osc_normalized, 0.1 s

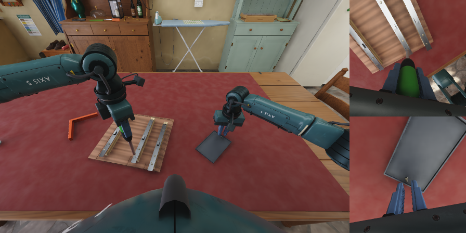R 502 -221 31, 1 0 -100, 7 100 0, 15. L 382 155 200, -3 1 -100, -80 -60 2, 30. Base. Head 0 45. Camera 111 0 527, 71 0 -71, 0 -100 0

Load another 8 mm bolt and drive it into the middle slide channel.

[0.000, 0.000, 0.000, 0.000, 0.000, 0.000, 0.73, 0.000, 0.000, 0.000, 0.000, 0.000, 0.000, 1.00, 0.000, 0.000, 0.000, 0.000, 0.000]
